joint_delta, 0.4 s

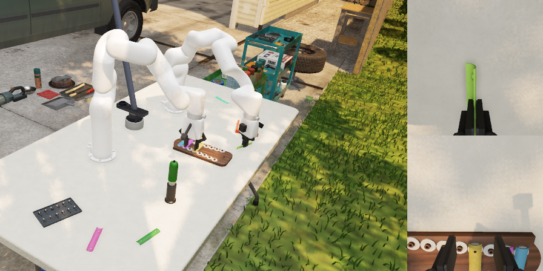R joints 31 4 3 139 0 38 122, 403 -92 87, 0 1 -100, -100 -4 0, 45. L joints 26 31 -11 109 8 41 77, 589 174 40, 0 0 -100, 91 -41 0, 1. Camera 1058 -1475 1010, -35 80 -49, 88 46 12

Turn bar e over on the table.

L516442491557508429538499
